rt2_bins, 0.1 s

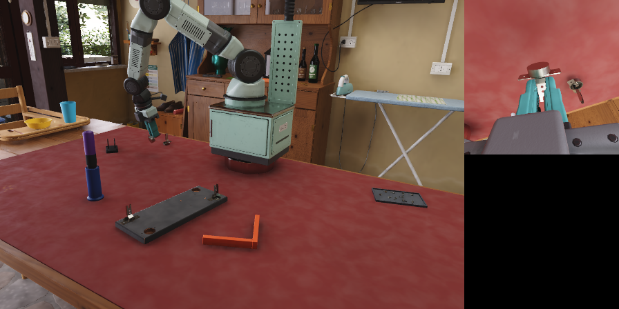R 99 -404 848, -31 6 -95, -28 -96 3, 12. Camera 1125 572 1240, -82 -47 -33, -51 86 2

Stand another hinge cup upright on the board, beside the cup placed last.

0 124 125 128 140 150 135 255
